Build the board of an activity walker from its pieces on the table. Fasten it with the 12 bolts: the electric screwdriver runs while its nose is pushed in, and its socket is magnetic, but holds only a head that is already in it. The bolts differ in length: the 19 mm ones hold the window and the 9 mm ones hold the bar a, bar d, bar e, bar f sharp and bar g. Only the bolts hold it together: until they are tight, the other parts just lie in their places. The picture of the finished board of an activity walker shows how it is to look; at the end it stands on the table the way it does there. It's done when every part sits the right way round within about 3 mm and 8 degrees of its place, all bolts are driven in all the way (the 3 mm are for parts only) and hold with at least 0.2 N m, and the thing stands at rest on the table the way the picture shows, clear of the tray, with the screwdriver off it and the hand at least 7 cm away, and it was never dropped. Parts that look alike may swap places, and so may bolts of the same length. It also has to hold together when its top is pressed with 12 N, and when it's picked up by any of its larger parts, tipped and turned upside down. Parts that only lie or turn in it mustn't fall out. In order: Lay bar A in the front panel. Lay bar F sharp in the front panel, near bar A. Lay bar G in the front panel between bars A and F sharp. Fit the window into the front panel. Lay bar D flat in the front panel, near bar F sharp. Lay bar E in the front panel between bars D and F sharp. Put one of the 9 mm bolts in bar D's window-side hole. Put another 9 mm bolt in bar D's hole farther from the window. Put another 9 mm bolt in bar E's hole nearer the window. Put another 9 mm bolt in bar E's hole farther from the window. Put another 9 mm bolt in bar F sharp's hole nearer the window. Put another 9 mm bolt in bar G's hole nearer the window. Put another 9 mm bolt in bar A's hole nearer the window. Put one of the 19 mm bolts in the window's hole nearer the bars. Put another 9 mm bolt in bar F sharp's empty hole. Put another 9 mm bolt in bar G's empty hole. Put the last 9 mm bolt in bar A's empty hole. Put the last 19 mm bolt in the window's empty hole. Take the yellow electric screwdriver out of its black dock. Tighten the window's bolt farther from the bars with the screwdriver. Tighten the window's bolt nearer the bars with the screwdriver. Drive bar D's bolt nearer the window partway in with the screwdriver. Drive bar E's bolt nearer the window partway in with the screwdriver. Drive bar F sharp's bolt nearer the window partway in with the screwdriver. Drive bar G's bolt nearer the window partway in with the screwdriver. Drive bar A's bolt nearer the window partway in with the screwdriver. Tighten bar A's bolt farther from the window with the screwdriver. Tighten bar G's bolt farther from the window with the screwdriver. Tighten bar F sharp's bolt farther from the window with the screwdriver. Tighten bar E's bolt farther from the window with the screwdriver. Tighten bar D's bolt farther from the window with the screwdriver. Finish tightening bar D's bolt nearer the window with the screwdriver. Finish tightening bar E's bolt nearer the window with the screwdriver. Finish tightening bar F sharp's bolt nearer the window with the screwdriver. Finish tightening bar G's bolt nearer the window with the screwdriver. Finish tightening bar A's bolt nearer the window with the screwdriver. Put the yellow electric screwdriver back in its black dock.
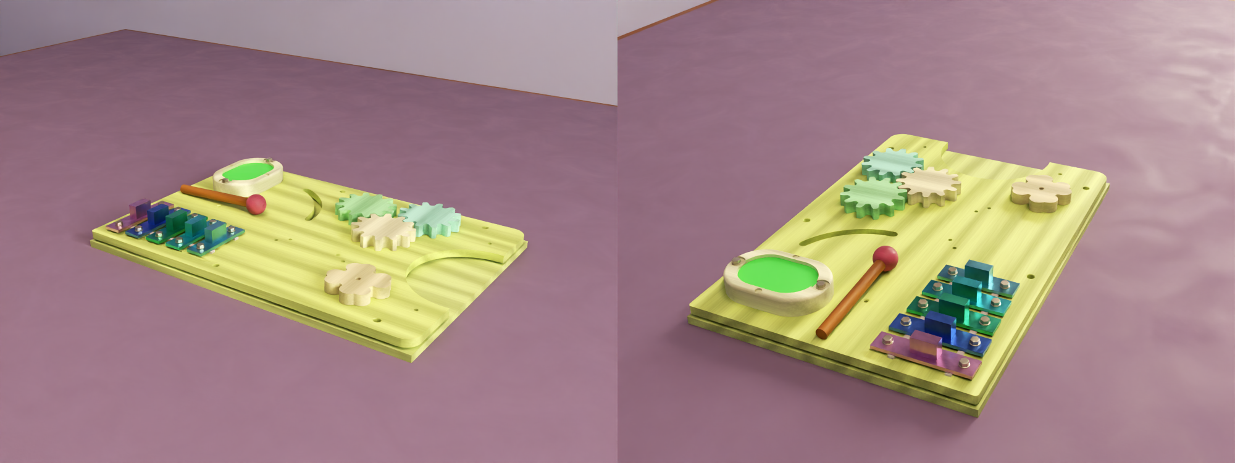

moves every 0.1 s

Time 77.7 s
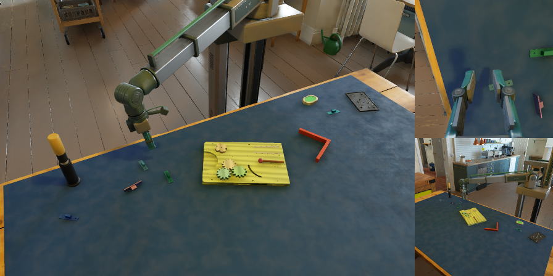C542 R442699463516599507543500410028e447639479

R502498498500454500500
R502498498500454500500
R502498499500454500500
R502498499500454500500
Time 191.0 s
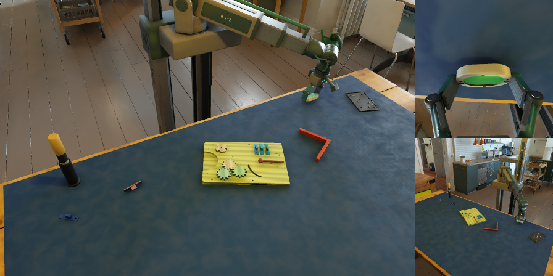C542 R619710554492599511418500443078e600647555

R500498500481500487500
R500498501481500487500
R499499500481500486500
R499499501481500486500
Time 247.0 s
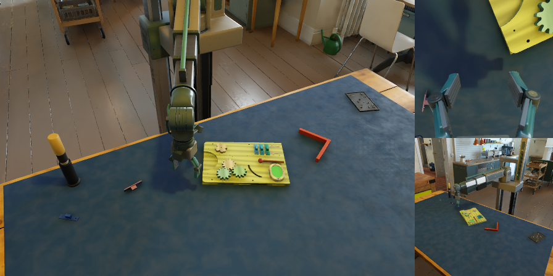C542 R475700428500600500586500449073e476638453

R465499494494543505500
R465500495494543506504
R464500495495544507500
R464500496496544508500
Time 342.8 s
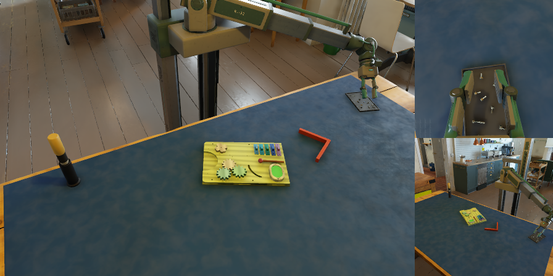C542 R683703543501564423400500499031e658658588

R506507491479506500500
R504510493483505500500
R503512495488503500500
R501513497
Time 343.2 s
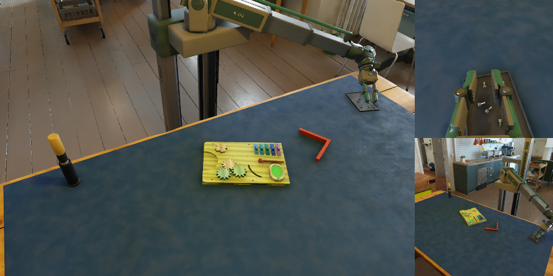C542 R684706540497548412400500504023e662670591

R500512499497501500500
R500509500
R500506500500500500503
hold
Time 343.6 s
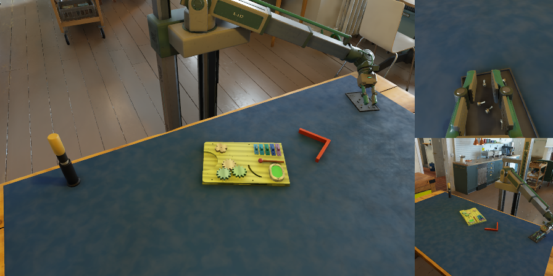C542 R684709540496547412400500504026e663674592

hold
R500501500500500500496
hold
hold
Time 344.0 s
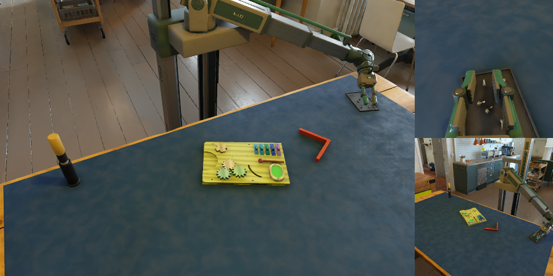C542 R684710540496547412400500504024e663674592

R500500500500500501506
hold
hold
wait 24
R500500500500500499493
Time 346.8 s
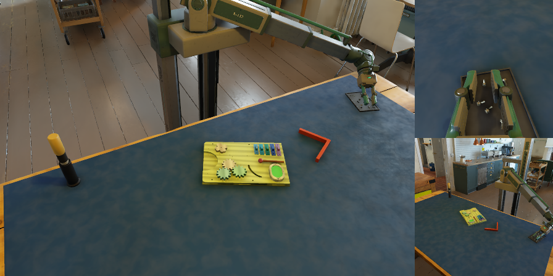C542 R684709540496547412400499504022e663674592

hold
R500500501500499500487
R500500501500499500500
hold
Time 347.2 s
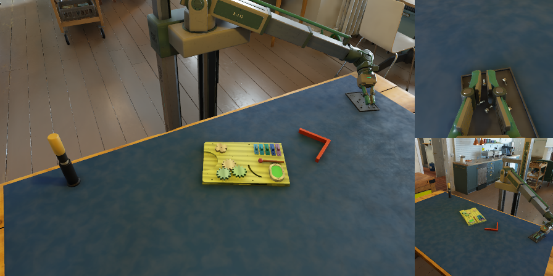C542 R684709540497547412400500503009e663674592

hold
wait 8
R500501499
R500502499
R500503499
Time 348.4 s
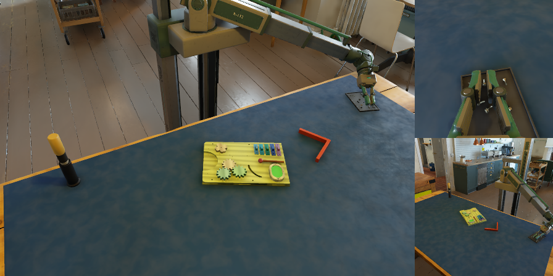C542 R684710540497547412400500503009e662674592

R499504500
R499505500
R499505499
R500505499
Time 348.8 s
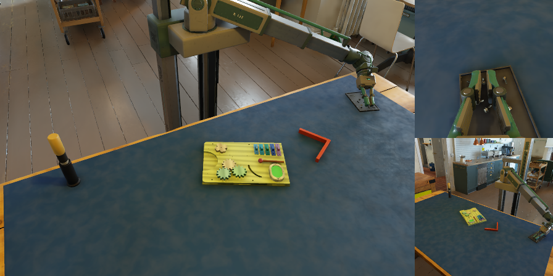C542 R684711540497547412400500503009e662676592

R500504499
R500503500
hold
hold
hold
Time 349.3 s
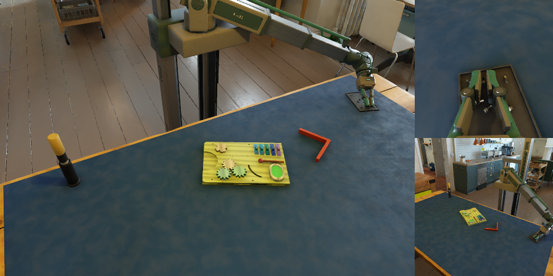C542 R684712540497547412400500503009e662677591

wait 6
R500501500
hold
hold
hold
R500502500500500500500
hold
hold
hold
hold
hold
R500502500500500500497
hold
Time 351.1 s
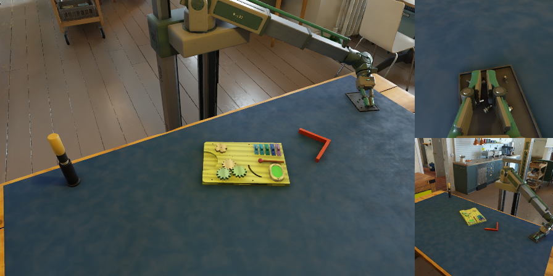C542 R684712540497546411400500503009e662677592

hold
hold
R501500500
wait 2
R500501500
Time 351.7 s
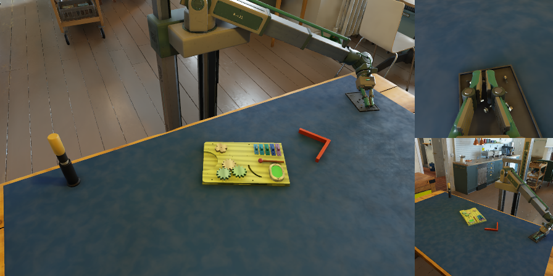C542 R684712540497546411400500503006e662677592

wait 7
R500499500
R500496500
R498490498501500500500
R494484495502500500500
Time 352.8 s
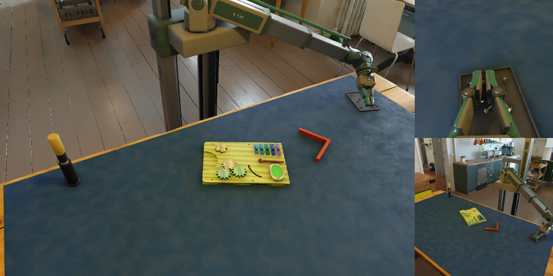C542 R684711540497547412400500503006e662676592

R485481489505500500500
R475482482508500500500
R464485474512500500500
R455489468515500499500
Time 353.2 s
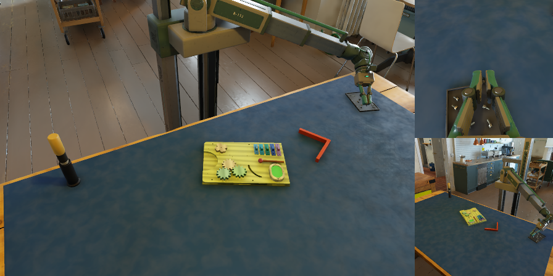C542 R675705533497555417400500503006e655667585

R450493463517500499500
R447497460517500500500
R446498459517500500500
R444498460518500500500
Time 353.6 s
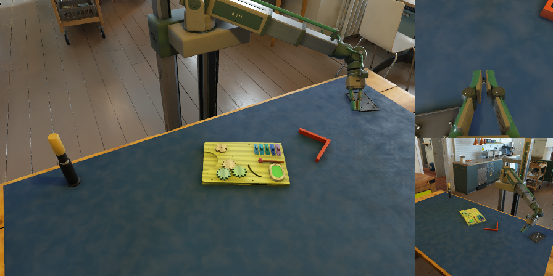C542 R657703520498571430400500503006e637657568

R443498461518500499500
R442497460518500499500
R443497459518500499500
R443496459518500500500
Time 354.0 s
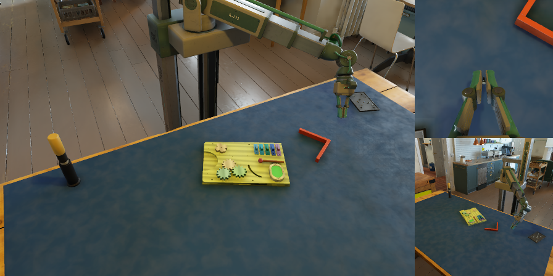C542 R637703507499585447400500503006e618649549

R444496459518500500500
R445497458517500500500
R446497458517500500500
R446497459518500500500
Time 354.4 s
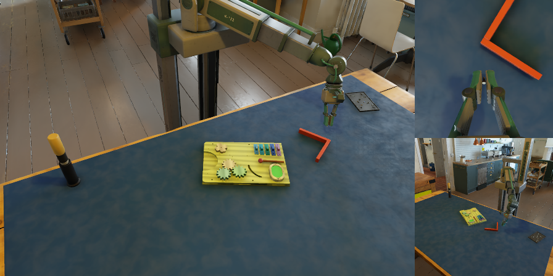C542 R618701493499594465400500503006e601643529

R445497461518500500500
R444497462518501500500
R443497462517501500500
R443497461518500500500
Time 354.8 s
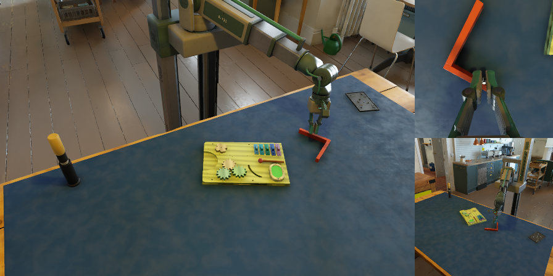C542 R599700480500599486400500504006e584639508

R443497460518500500500
R444497460518500500500
R445498461517500500500
R447498462516500500500
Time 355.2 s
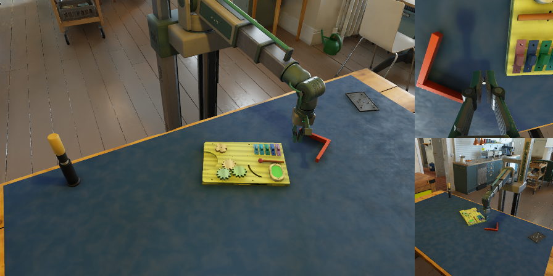C542 R580699467500600507400500503006e568638486

R453501467515500500500
R461506473512500500500
R472510482509500500500
R483513489
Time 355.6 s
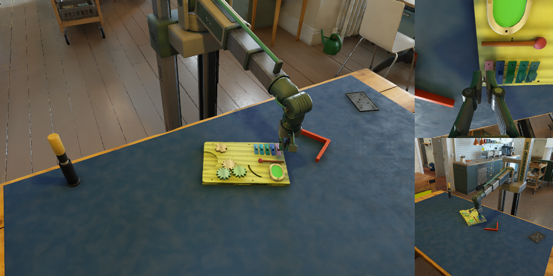C542 R567701458501598521400501503006e556640469

R492512495
R497510498501500501500
R499506499
hold
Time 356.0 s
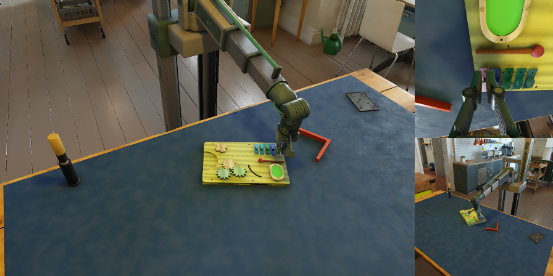C542 R566705457501597522400500503006e554644466

hold
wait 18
R500502499
R499503499
R499505499
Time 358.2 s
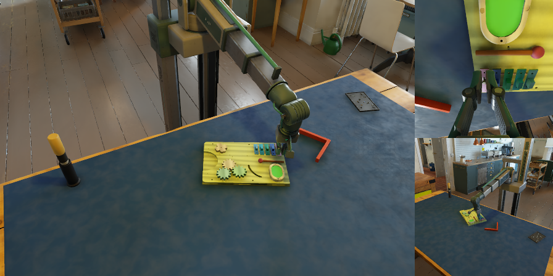C542 R566705457500597522400500503006e554644466

R499505499
R499505500
R500503500
R500501500
